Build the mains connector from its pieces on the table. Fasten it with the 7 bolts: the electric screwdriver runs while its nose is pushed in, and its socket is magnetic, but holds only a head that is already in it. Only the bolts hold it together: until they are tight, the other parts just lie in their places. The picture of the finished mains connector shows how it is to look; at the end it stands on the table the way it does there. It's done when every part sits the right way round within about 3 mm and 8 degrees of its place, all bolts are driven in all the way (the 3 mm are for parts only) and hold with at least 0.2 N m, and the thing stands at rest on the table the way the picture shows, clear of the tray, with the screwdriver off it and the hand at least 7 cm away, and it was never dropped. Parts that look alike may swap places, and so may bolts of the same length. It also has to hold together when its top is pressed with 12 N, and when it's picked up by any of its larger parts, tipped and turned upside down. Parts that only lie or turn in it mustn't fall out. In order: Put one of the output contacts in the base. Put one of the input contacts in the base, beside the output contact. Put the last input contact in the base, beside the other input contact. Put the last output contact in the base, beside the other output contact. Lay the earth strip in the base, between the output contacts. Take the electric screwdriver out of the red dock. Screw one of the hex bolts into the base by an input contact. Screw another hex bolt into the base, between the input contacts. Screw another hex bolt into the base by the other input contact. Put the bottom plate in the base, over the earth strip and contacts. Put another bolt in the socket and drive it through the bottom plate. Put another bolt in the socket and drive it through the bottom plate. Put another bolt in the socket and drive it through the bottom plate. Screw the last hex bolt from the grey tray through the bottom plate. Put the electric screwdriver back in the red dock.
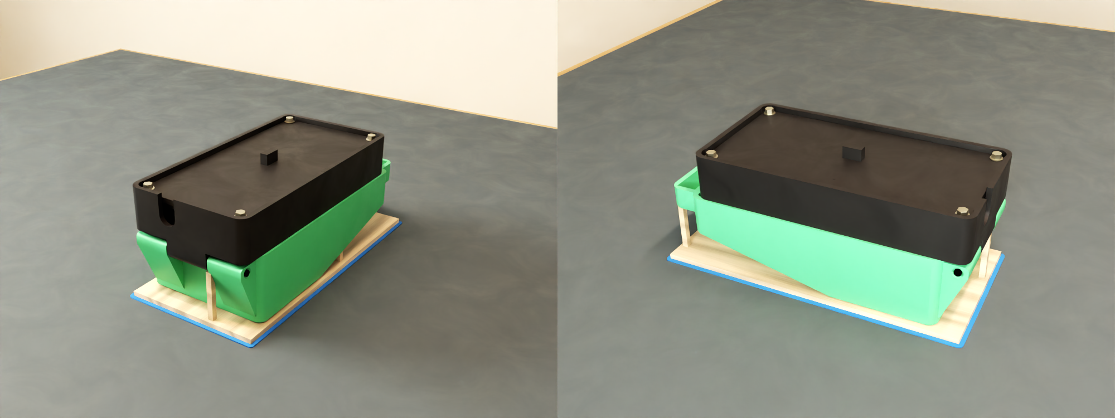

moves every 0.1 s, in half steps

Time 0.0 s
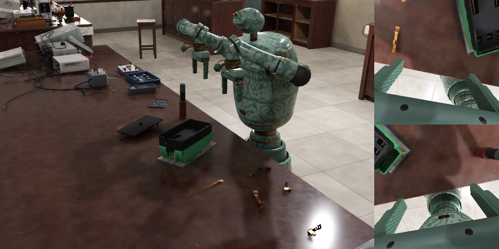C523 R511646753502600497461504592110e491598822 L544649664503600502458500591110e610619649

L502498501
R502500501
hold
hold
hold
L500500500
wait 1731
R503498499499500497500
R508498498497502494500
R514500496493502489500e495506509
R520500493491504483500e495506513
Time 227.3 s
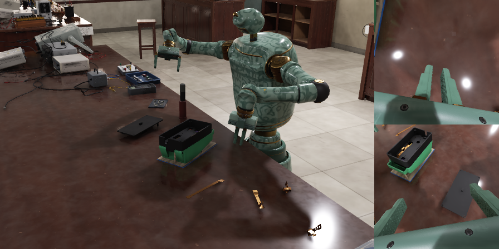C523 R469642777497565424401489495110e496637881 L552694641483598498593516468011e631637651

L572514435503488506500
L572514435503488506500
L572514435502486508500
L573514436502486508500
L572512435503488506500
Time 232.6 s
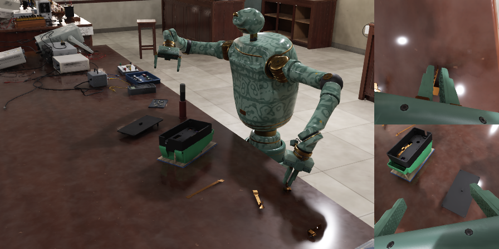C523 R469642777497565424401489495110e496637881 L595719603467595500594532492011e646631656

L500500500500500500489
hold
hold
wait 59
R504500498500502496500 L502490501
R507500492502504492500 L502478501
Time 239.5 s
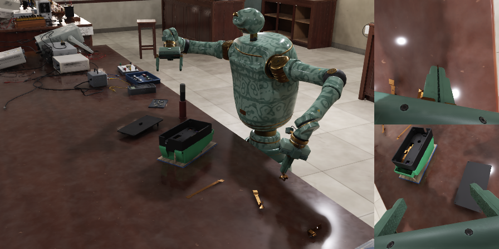C523 R472643771502570428401510507110e492634875 L590707609467594504595532502001e650627659

R520500477508518474500 L440468576528470500500
R520502477508518474500 L436472583529468498500
R518500476508516474500 L435472582529470498500
R520500477509516475500 L436472583530470496500
R520500477508518477488 L434472587532470496500
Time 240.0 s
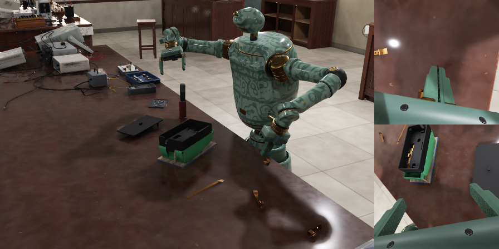C523 R477644765508574433408532524110e489630868 L573699631466592518589526536001e650626659

R517500478508518477500 L435470585531470495500
R517502482509514480480 L435470582531470495500
R515500486507512483500 L435470582532470493500
R511500488505512487480 L436472583530470492500
R509498489506510490500 L436470583531472490500
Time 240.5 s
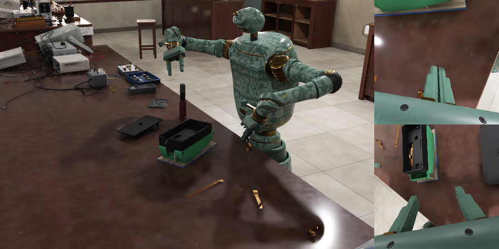C523 R481644760512577438420545539058e486627862 L555691653465588533576506565001e644629655

R509500489505508491481 L436468581531472490500
R509500489503508490500 L437468579530472487500
R510500490504508489485 L436468583530472487500
R510500490506510490500 L436470583530474487500
R511500488507510488500 L437470582531474486500
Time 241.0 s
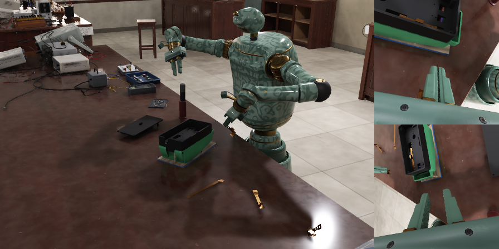C523 R483645757515579440428550548024e485624857 L537683676464580548556477580001e631637651

R512500486508512486500 L438470580531476483500
R514502483509516484500 L438470580531476483500
R516502479510518483500 L437470582531476483500e430520494
R520500477511520481500 L439468583532476481500
R520500477514522480500 L437468582530476480500
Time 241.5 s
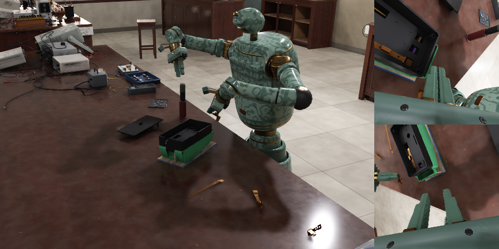C523 R487646752519582445445555563024e484620850 L520675698465571561531447579001e612644649

R517500478514520480500 L438468580530478480500
R517502478513520482500 L437468582531478478500
R516504479512518484500 L437470579531480478500
R515508481509514489500 L436468581529480477500
R513514485504508493500 L436468581530480476500
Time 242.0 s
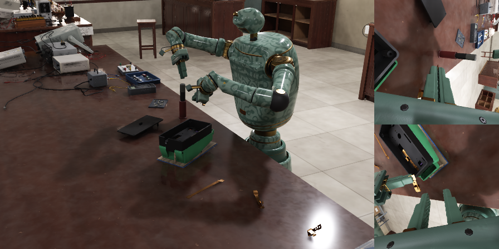C523 R491647746523585452466553577024e484616842 L503666720466560573503423564001e589647653

R510518487502504497500 L438470577529482477500
R506520490 L440472572526484478500e430494529
R505516491 L455478555521488484500
R506510494 L473484535513492489500
L487490515507496495500
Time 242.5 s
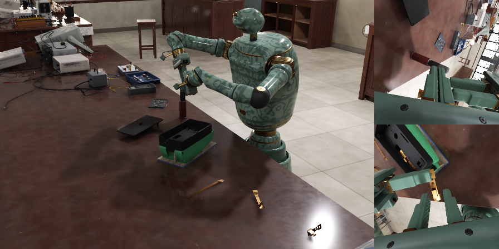C523 R492652743523585452468553578024e483618839 L489660737467550580481413546001e572646660

R503500499 L495496504503498499500
L500500500
hold
hold
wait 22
B500502500
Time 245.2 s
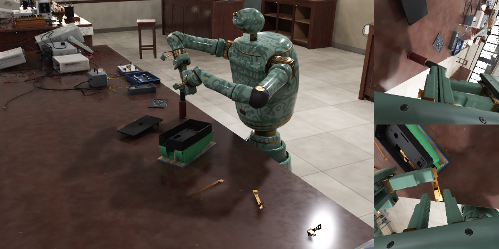C523 R492652743523585452468553578024e483618839 L488660738466549580480413545001e572646660

B500508500
B500517500
B499525500
B499533500
B499540500
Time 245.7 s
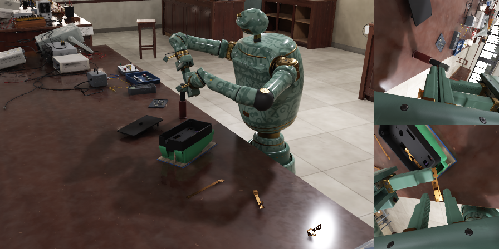C523 R497652734523585452468553578024e488618829 L493660728466549580480413545001e576646651

B499546500
B499551500
B498556500
B498559500
B499562500
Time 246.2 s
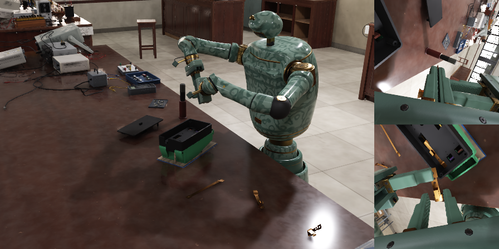C523 R510652709523585452468553578024e501618804 L506660703466549580480413545001e589646626

B499564500
B498563500
B498562500
B499559500
B499555500
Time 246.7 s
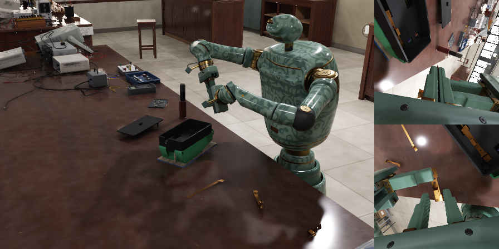C523 R525652678523585452468553578024e516618774 L521659673466549580480413545001e604646595

B499550500
B499545500
B499539500
B499532500
B499524500
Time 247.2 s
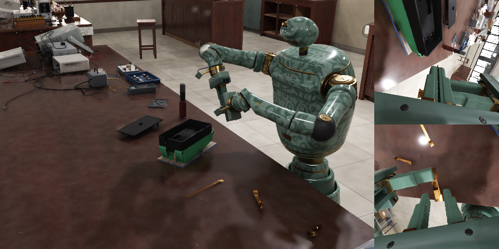C523 R535652657523585452468553578024e526618753 L531660652466549580480413545001e614646574

B499516500
B500507500
hold
hold
hold
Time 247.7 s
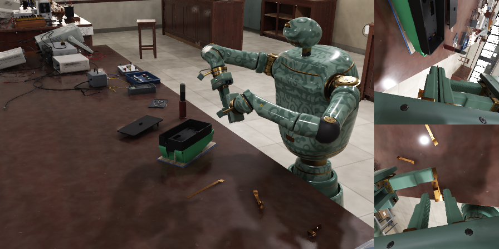C523 R537652654523585452468553578024e528618749 L533660648466549580480413545001e616646571

hold
hold
hold
hold
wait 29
R503500499
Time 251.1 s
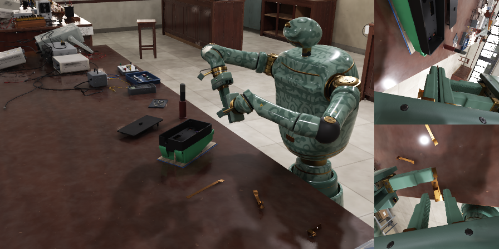C523 R537652654523585452468553578024e528618749 L533660648466549580480413545001e616646571

R502504497
R503510495501500503500
R502514492
R505514491
R504514493
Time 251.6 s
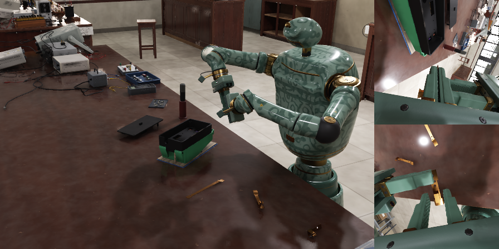C523 R537655652522585452467553578024e527619748 L533660648466549580480413545001e616646571

R503512495
R503508495
hold
R502500501502502501500
R502500501502502501476
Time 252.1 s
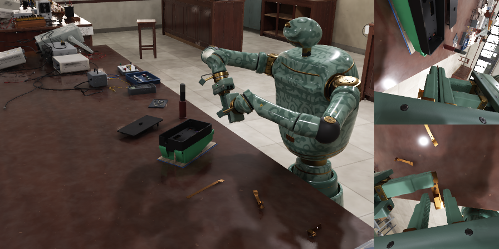C523 R538657651522585453468552579024e527620747 L533660648466549580480413545001e616646571

R502500501500500500500
hold
hold
hold
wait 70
L502498501500500500514
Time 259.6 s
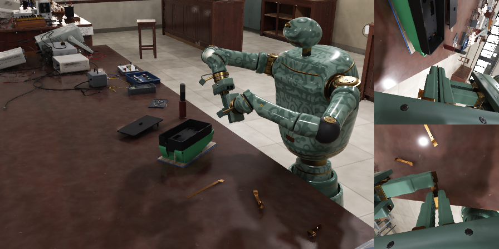C523 R538657651522585453467552579007e527620747 L533660648466549580480413545001e616646571

hold
hold
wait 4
L501498498
L503496495
R499494502 L509490484
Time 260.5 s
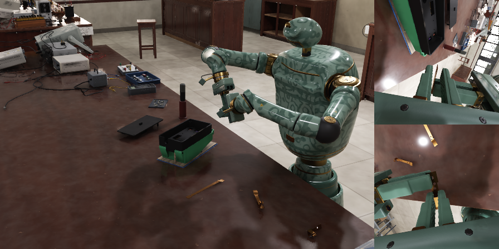C523 R538657651522585453468552579007e527620747 L533659648466549580480413545015e616646571

R497486505 L517482470
R489486512502496504500 L526482455497500498500
R473490519505492507500 L535490439490500494500
R451508521511484513500 L544508426484500488500
R433530521518476517500 L553528420478500483500
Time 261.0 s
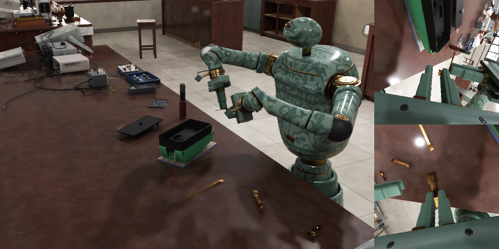C523 R531656654520588457460547578007e527618747 L541657634468556577476417550015e625642565

R419548521522472522500 L557540413474498481500
R412556521524470523500 L557542413472498480500
R409558522527468522500 L560544412471498479500
R409560522528466520500 L560544412470498480500
R416558519526468519500 L560544412470498480500
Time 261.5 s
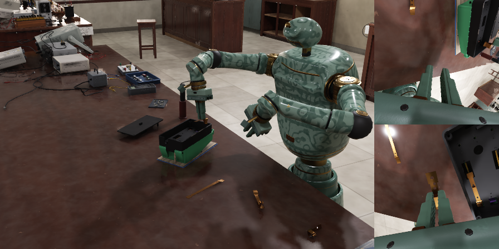C523 R508670659512598483431521570007e527623736 L556669610478577559462437568015e639637561

R421558517522470517500 L560544412471498479500
R439558514518478513500 L561544410470498480500
R463558509511486509500 L560542412470496480496
R481554505506492506500 L561540410470496480500
R493546500 L561540410469496482500
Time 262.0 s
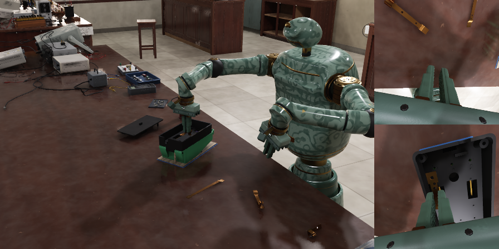C523 R495684661505600498419505558007e529632727 L571680588490592538451462579011e650635559

R498532499 L559542409469496482500
R500518500 L561540410469496482500
R502508501 L561538408469496482500
L561536408468496484500
L561536408468496484500
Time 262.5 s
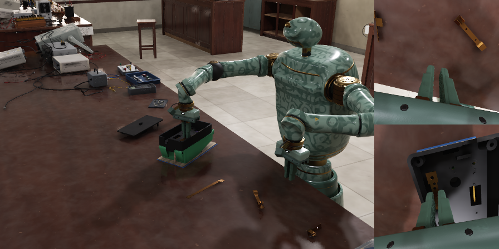C523 R494691661504600499418504557007e529634726 L588691561505599509444496583011e659636559

L561538408468496484500
L559536409469496485500
L561536410469496485500
L551538423472496489500
L539542439475496491500
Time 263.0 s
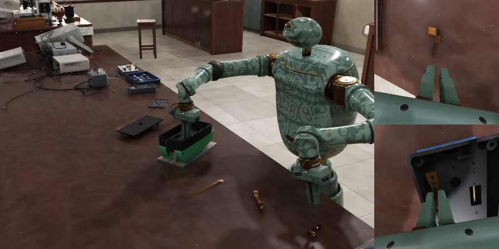C523 R494690661504600499418504558007e529634726 L604702537519597483442525578011e665638560

L524536463485498494500
L512528484493500496500
L505520496
hold
hold
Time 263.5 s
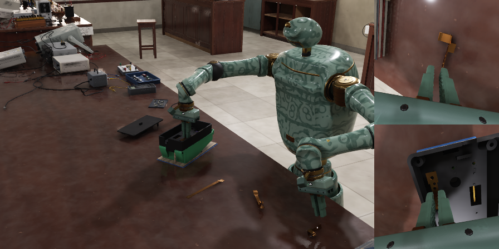C523 R494690661504600499418504558007e529634726 L607708532522595477443532576011e665639560

hold
hold
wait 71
R501502503
R501506503496500502500
R500512500493500505500
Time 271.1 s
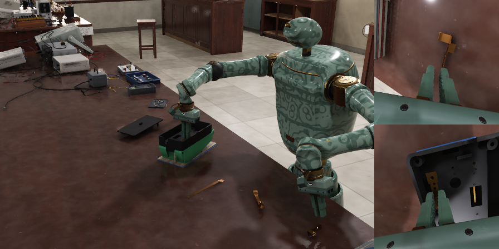C523 R494692661503600497418504558007e529635727 L607708532522595477443532576011e665639560

R500518500492500507500
R500518500493500505500
R500514500493500505500
R500512500
R502510501
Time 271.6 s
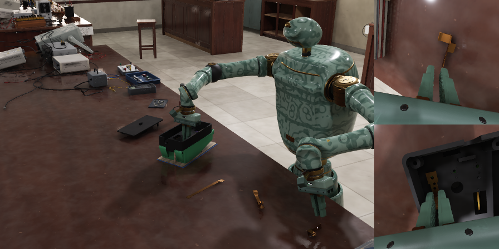C523 R494696661499600491418504557007e528638732 L607708532522595477443532576011e665639560

R502508501
R502506501
R500504500
hold
R501502498
R498502499
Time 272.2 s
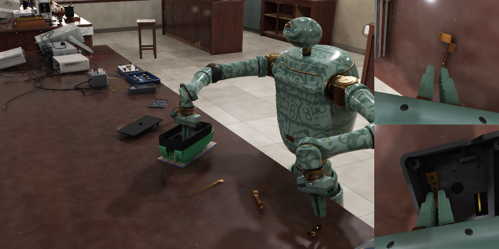C523 R494697661499600491418504557007e528639732 L607708532522595477443532576011e665639560

hold
R499502497
hold
R498502499503500499500
R498504499504502498500
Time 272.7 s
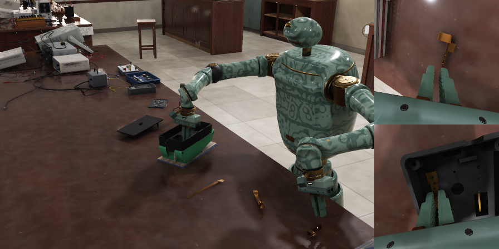C523 R494697661500600492418504557007e528639731 L607708532522595477443532576011e665639560

R500504500506504497500
R500504500506502497500
R500504500505496496500
R500504500504494498500
R500506500504500498500
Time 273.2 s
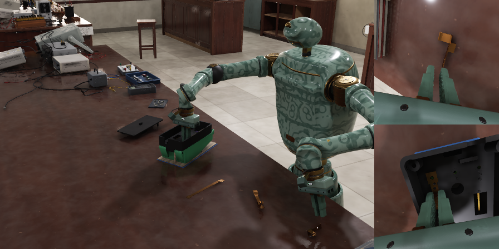C523 R494697661503600497418504557007e529638727 L607708532522595477443532576011e665639560

hold
hold
hold
hold
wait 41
R502504501497500501500
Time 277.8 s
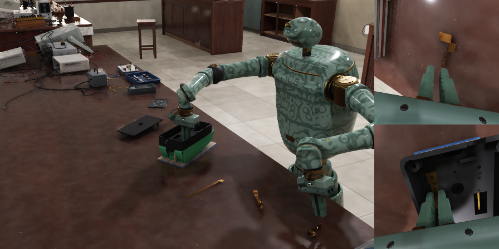C523 R494697661503600498418504558007e529638726 L607708532522595477443532576011e665639560

R501504503496500502500
R500502500496500502500
hold
R497502501
hold
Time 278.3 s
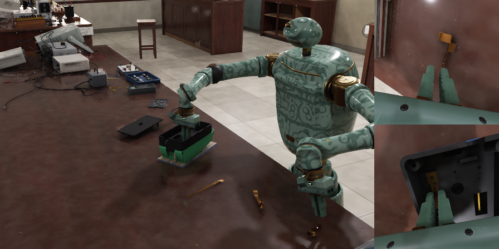C523 R494697661502600495418504557007e528639728 L607708532522595477443532576011e665639560

R497504501501502498500
R498504499503504499500
R500504500503500499500
R499506502503496499500
R499506502504498498500
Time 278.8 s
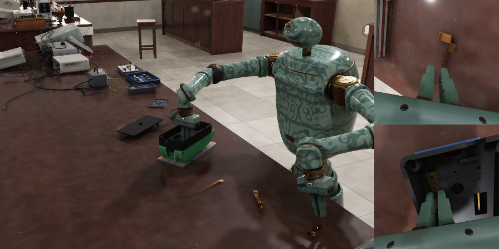C523 R494697661503600497418504557007e529638727 L607708532522595477443532576011e665639560

hold
R500506500
hold
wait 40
R500504500497500501500
R499504502495500501500
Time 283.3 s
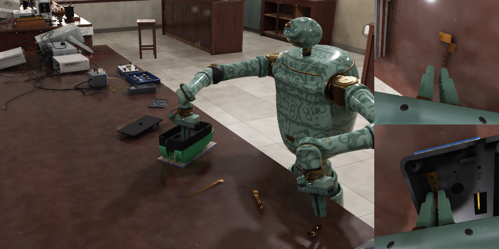C523 R494697661503600497418504557007e529638726 L607708532522595477443532576011e665639560

R500502500496502502500
hold
R498502499
R497502501
R497504501
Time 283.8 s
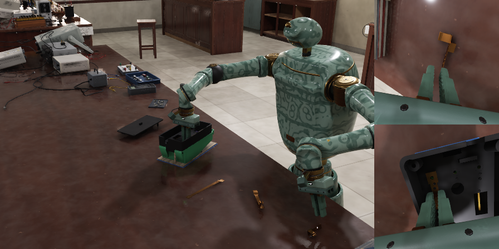C523 R494697661503600496419505558007e529639728 L608708532522595477443532576011e665639560

R498504499500502500500
R498504499503500499500
R499504502504496498500
R500506500
R500506500503500499500
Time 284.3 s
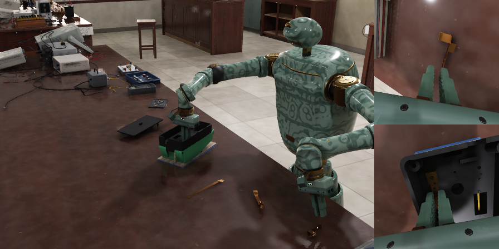C523 R494697661504600497418505557007e529639726 L607708532522595477443532576011e665639560

R500506500503502499500
hold
hold
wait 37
R500506500500500500500
R502504501496500502500
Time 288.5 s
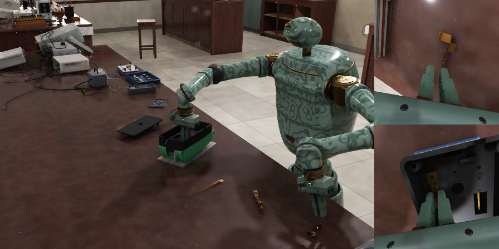C523 R494697661503600498418504558007e529639726 L607708532522595477443532576011e665639560

R501502503494500503500
R500502500
hold
R499502502 L500500500
hold
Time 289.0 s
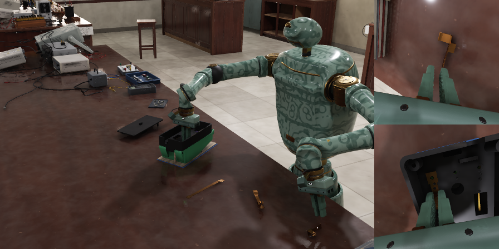C523 R494697661503600495418505557007e528639728 L607708532522595477443532576011e665639560

R497502501503504499500
R497504501
R497504501503498499500
R499506502504494498500
R500506500504498498500
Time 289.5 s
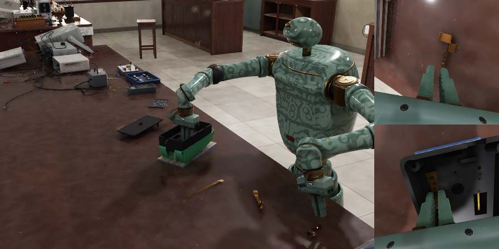C523 R494697661504600498418505557007e529639726 L607708532522595477443532576011e665639560

R500506500503502499500
hold
hold
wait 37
R500502500499500502500
R500496500496500502500
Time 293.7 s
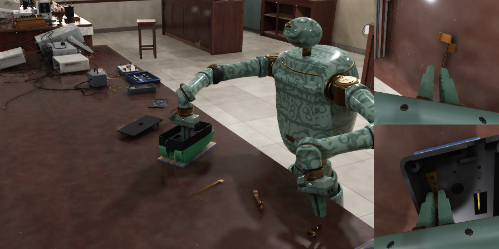C523 R494697661503600498418504557007e529639726 L607708532522595477443532576011e665639560

R500490500
R500486500496500502500
hold
hold
hold
hold
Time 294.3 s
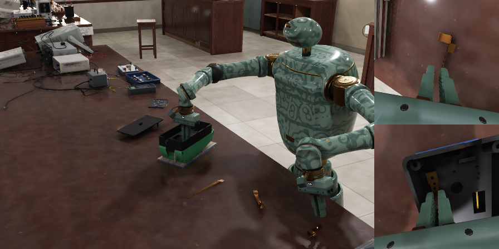C523 R494695661502600496418504557007e528638728 L607708532522595477443532576011e665639560

R502498501
hold
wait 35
R502500501496502502500
R501502503494502503500
R502502504494500503500
